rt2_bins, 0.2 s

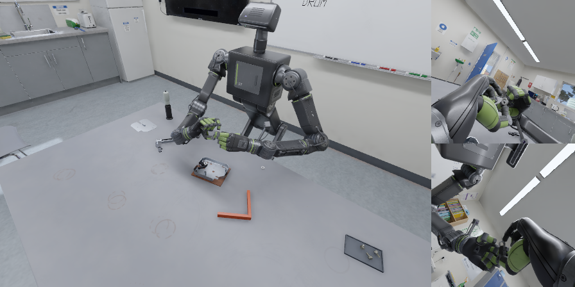R 450 109 228, -1 100 0, -50 0 87, 3, tips 18 34 106, 18 60 107, 6 45 63, -10 43 56, -22 42 51. L 449 102 223, 7 -99 -10, -87 -1 -50, 14, tips 17 -26 107, 17 -68 107, 6 -44 74, -10 -40 66, -21 -39 59. Base. Camera 978 539 714, -59 -50 -63, -66 75 2

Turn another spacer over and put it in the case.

0 128 128 128 128 128 128 254 128 128 127 128 128 128 128 128 128 128 128 128 128 128 128 128 127 128 128 128 128 217 128 128 128 128 128 128 128 128 128 128 128 128 128 128 128 128 128 128
